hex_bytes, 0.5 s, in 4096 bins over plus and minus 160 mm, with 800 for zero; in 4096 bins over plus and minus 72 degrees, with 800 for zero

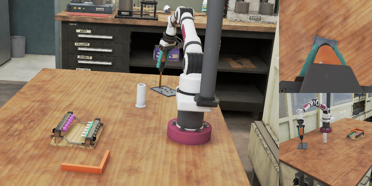R 138 523 2051, -18 96 19, 74 1 67, 32. Camera 652, 1 31 95, 100 -5 0

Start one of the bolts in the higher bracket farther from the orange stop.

85B9428287737FFA02FFF
